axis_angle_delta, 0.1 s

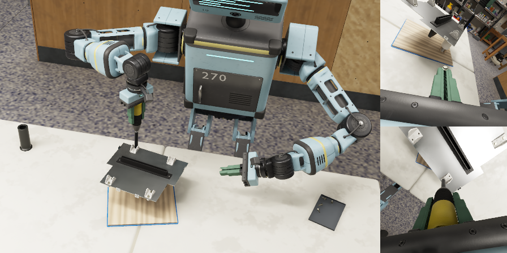R 373 -288 267, 0 0 -100, 82 -58 0, 35. L 424 40 130, -4 -94 -35, -94 -8 32, 3. Base. Camera 1718 47 1291, -79 -9 -60, -16 98 7

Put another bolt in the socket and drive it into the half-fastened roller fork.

right position: 0.1 -0.1 -0.5; rotation: 1.00 -0.07 -0.05 0.3; gripper: 2.5
left position: 0.4 -2.9 1.0; rotation: -0.62 -0.76 -0.22 9.1; gripper: 0.0
base: 0.0 0.0 0.0
